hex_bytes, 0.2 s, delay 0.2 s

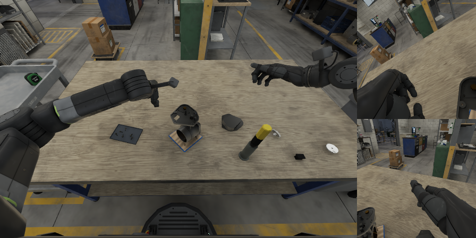R 273 330 406, -60 80 4, -6 -10 99, 0, tips 64 96 80, 23 80 105, 5 84 111, -13 78 106, -32 69 91. L -92 431 447, 10 99 11, 11 10 -99, 5, tips 18 -32 106, 18 -61 107, 6 -44 73, -10 -40 65, -21 -39 59. Base. Head 0 50. Camera 1411, 0 78 63, 100 0 0

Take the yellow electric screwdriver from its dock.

7DA8187B7756A8C8A3FFF8008008008008008008008008008008008008008008006537B091C882851595F06800800800800800800800800800800800800800800800800800800800800
